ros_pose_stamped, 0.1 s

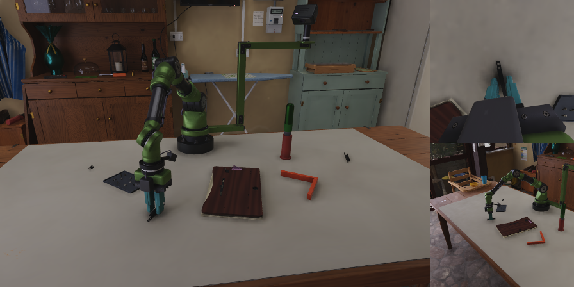R 503 -162 18, 0 -1 -100, -46 -89 1, 20. Camera 1257 -93 507, -92 14 -36, 15 99 0
pose: {position: {x: 0.5033, y: -0.1616, z: 0.0182}, orientation: {x: 0.972, y: -0.237, z: 0.003, w: 0.004}}
gripper: {position: 0.0197}

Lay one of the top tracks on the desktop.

pose: {position: {x: 0.5033, y: -0.1616, z: 0.0153}, orientation: {x: 0.972, y: -0.237, z: 0.003, w: 0.004}}
